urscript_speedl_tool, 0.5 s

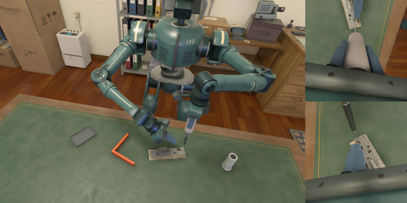R 145 716 499, 77 63 -13, -17 0 -99, 0. L 193 554 485, -2 100 3, 34 -2 94, 37. Base. Camera 796, 4 68 73, 100 -6 0

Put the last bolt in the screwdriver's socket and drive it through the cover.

speedl(in_tool([-0.028, 0.035, 0.053, 0.01, -0.02, 0.00]), a=5) # right
rq_move(255) # right
speedl(in_tool([-0.022, -0.021, 0.066, 0.01, 0.01, 0.00]), a=5) # left
rq_move(191) # left
set_base([0.000, 0.000, 0.000])
